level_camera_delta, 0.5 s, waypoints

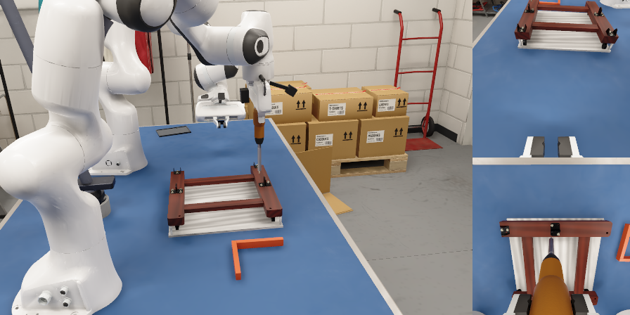R 57 345 1151, 3 100 0, 11 0 -99, 35. L -73 502 1565, 10 55 -83, -99 -3 -14, 12. Camera 618, -1 38 93, 100 3 0

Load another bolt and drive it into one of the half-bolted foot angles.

R501521497500500500465 L455514600533499506500
